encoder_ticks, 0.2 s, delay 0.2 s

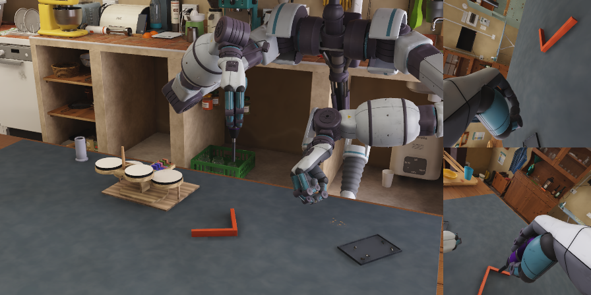R joints 90 32 -39 109 50 -96 31, 768 -94 1093, 3 1 -100, 94 34 3, 25, tips 23 35 153, 33 79 154, 10 82 154. L joints 101 46 -93 121 14 -78 46, 730 142 865, 39 46 -80, -85 51 -13, 0, tips 24 -50 133, 28 -66 135, 9 -54 85. Torso joints 421. Base. Camera 2017 472 1547, -84 -41 -37, -44 90 0
3069,2412,1600,3290,2614,954,2399,25,23,35,153,33,79,154,10,82,154,3192,2572,987,3422,2207,1163,2566,0,24,-50,133,28,-66,135,9,-54,85,421,0,0,2048

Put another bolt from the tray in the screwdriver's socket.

3075,2411,1602,3291,2616,950,2400,10,24,61,144,32,69,151,9,65,147,3218,2536,936,3432,2098,1195,2490,0,24,-52,132,28,-66,135,9,-54,84,418,0,0,2048
